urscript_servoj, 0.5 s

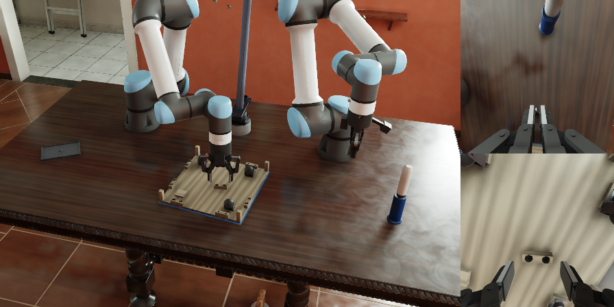R joints 39 23 109 134 91 26, 423 34 59, 5 1 -100, -22 98 0, 62. L joints -31 -23 126 102 90 -121, 398 468 230, -1 0 -100, 100 0 -1, 6. Camera 1724 401 1075, -80 -20 -56, -25 97 1
servoj([0.6744, 0.3947, 1.9040, 2.3441, 1.5947, 0.4532]) # right
rq_move(70) # right
servoj([-0.5477, -0.4078, 2.1922, 1.7852, 1.5705, -2.1165]) # left
rq_move(238) # left

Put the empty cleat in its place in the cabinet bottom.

servoj([0.6654, 0.4066, 1.8744, 2.2853, 1.5687, 0.5305]) # right
rq_move(255) # left
